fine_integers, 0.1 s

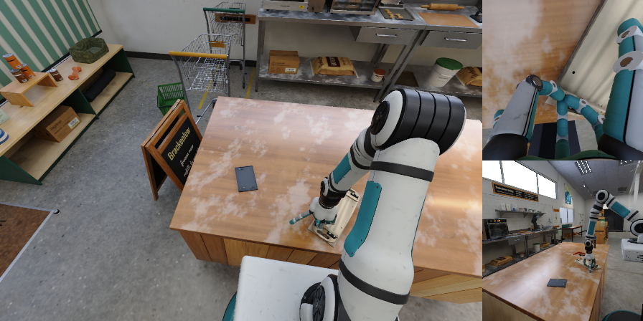R 424 -75 27, -5 -6 -100, -85 -53 7, 3, tips 0 -9 132, 108 -35 133, 6 8 133, -6 8 132, -109 -35 133. Base. Camera 17 198 900, 61 9 -78, 15 -99 0
42409,-7527,2675,26822,-14896,-276,311,0,-913,13199,10781,-3546,13282,578,796,13284,-603,759,13239,-10851,-3508,13287,0,0,0

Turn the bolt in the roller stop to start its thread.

42390,-7477,2747,26197,-15866,-212,155,0,-840,13191,10787,-3552,13274,580,797,13284,-567,765,13276,-10821,-3495,13313,-6,-18,-1
